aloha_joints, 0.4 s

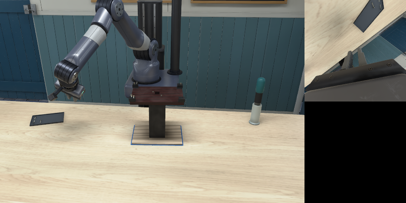R joints 23 55 64 -27 93 -3, 437 -272 139, -62 -23 -75, -11 -92 37, 18. Torso joints 466. Base. Camera 1507 201 649, -90 -10 -43, -11 99 -1
[0.405, 0.957, 1.115, -0.463, 1.628, -0.055, 0.16, 0.466, 0.000, 0.000, 0.000]

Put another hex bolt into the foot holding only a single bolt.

[0.491, 1.154, 0.898, -0.606, 1.671, -0.417, 0.16, 0.466, 0.000, 0.000, 0.000]
